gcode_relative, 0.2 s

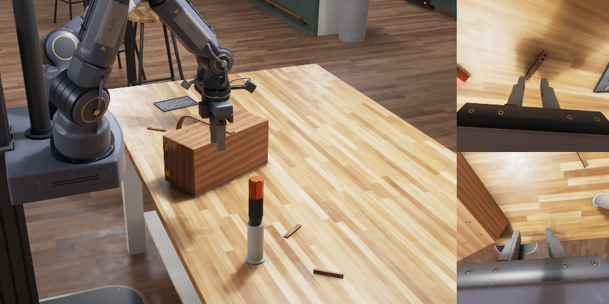R 392 -231 971, 0 0 -100, 0 -100 0, 42. L 557 363 802, 7 18 -98, -20 97 16, 26. Base. Camera -86 -1660 1673, 30 85 -44, 94 -34 -1

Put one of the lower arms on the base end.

T2 G91 G1 X3.5 Y0.2 Z-5.2 A-4.7 B2.8 C-13.8 S26.1
